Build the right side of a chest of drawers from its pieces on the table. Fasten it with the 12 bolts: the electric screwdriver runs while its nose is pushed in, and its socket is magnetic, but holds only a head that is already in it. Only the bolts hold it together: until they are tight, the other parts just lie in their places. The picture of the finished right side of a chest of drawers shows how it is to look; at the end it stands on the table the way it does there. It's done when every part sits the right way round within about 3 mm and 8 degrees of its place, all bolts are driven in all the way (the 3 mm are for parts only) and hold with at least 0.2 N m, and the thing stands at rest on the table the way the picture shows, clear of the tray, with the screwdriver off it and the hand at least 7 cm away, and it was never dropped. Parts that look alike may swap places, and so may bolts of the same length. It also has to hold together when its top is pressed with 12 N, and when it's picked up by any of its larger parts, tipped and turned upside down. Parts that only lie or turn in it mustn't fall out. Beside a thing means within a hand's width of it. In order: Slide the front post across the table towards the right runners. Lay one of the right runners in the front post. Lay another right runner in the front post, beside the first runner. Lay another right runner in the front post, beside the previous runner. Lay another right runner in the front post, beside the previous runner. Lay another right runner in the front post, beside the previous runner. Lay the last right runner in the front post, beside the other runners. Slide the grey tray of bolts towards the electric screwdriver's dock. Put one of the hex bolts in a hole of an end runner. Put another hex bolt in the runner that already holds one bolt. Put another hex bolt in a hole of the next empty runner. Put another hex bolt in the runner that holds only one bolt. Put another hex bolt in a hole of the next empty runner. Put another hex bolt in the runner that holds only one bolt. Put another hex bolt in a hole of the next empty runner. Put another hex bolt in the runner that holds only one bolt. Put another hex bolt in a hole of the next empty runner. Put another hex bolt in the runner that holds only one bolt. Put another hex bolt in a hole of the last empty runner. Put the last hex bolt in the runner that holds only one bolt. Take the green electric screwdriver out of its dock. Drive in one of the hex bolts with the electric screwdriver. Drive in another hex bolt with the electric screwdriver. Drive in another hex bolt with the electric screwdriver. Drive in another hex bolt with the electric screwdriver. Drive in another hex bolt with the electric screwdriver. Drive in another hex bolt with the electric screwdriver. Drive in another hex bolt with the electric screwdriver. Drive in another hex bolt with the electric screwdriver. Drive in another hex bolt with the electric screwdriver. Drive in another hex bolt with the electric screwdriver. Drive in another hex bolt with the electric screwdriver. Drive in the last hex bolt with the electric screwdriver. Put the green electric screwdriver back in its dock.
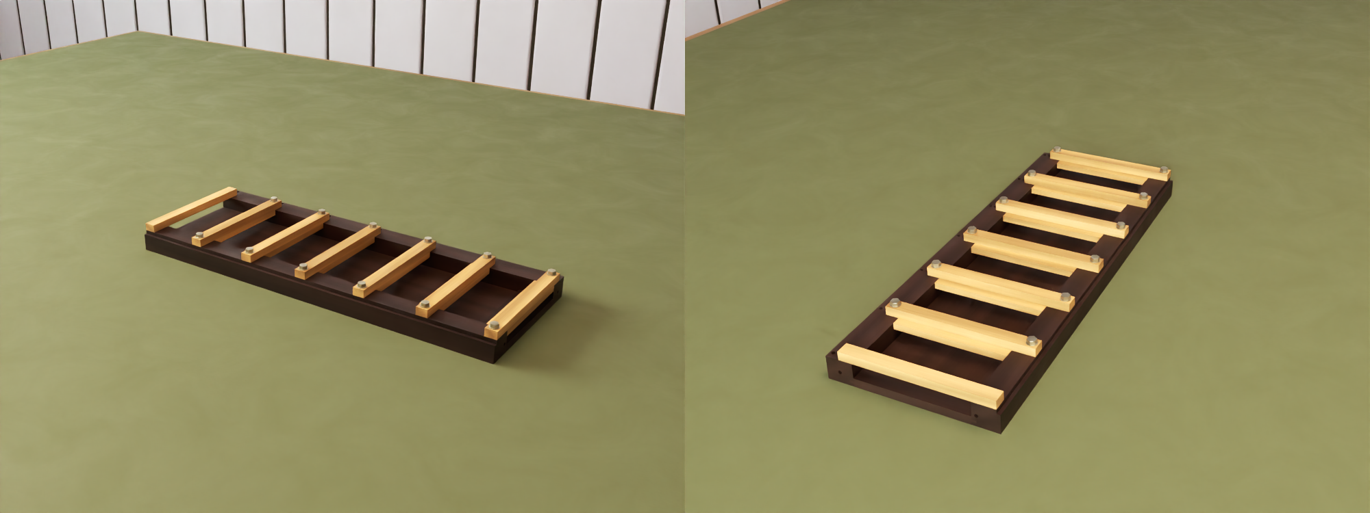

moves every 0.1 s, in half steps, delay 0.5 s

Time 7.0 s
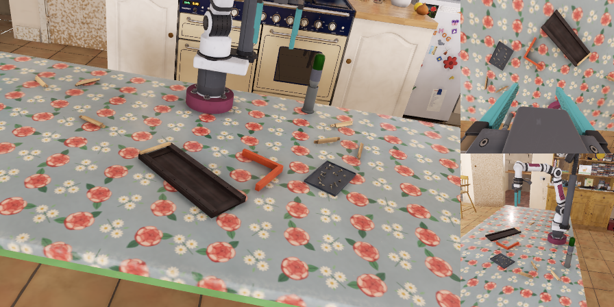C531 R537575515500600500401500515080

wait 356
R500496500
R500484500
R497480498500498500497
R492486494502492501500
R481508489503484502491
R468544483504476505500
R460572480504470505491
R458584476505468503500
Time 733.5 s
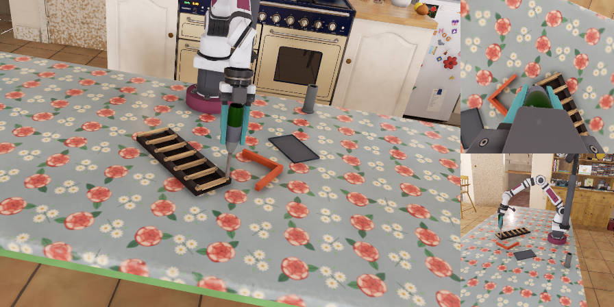C531 R517628477503597477401500489037

R499504502
R497496501501500498500
R491494499502500494500
R484498499502500489500
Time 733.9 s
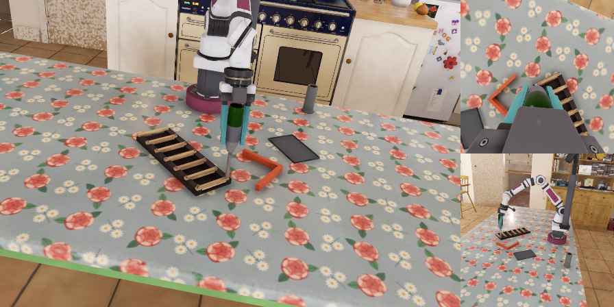C531 R517628477503597477401500489037

R479500498502500487500
R479500498502500487500
R479500498503500488500
R479502498503500485500
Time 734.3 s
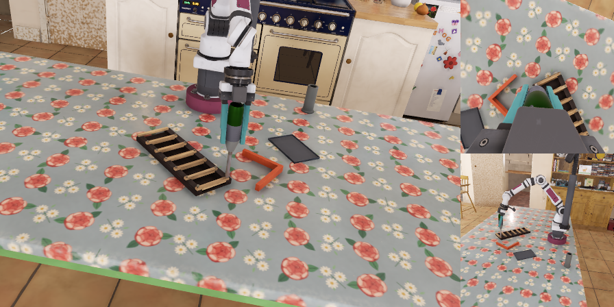C531 R517627477504597477401501489037

R478502497503500485500
R479504495503500485500
R481504497503500485500
R482502498503502485500
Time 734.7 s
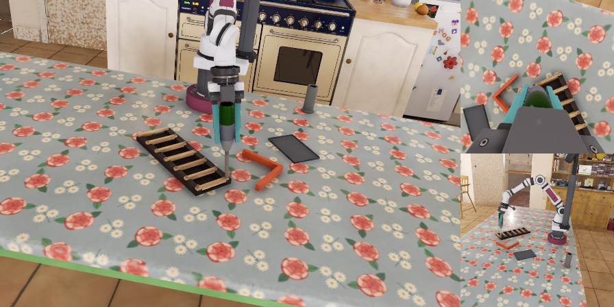C531 R513627476516596479402514488037

R482504498503502485500
R481504497503500485500
R483502496503500485500
R489498498501500488500
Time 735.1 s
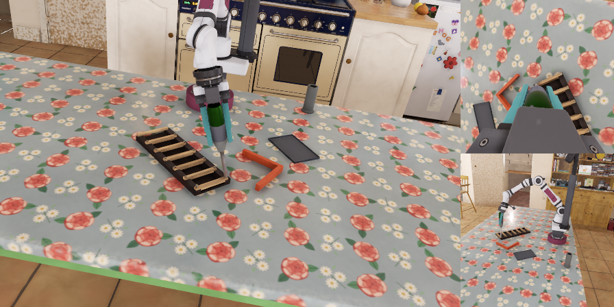C531 R509628476531593482405529489037

R494486501501500491500
R496472499
R497464493501502503500
R496462488500502510500
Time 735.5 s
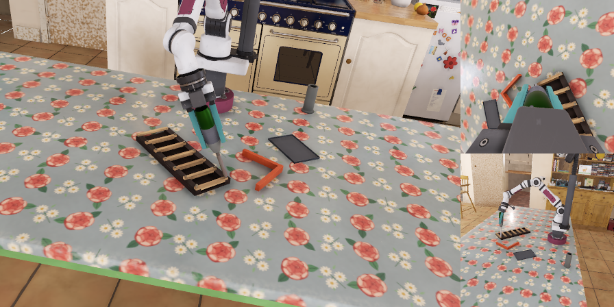C531 R505629475543589484410541490037

R494470481501502520500
R492482473500504529500
R491490467499506530500
R490492469497508529500
